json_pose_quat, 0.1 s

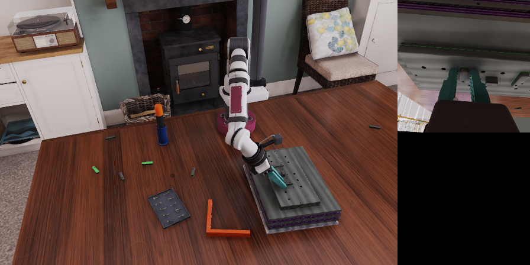R 470 -19 860, 9 58 -81, -99 15 0, 17. Camera 1127 -416 1604, -79 17 -59, 25 97 -5
{"arm": {"position": [0.470, -0.019, 0.860], "rotation": [0.234, -0.621, 0.721, 0.202], "gripper": 0.017}}

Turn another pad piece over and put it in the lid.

{"arm": {"position": [0.470, -0.019, 0.869]}}
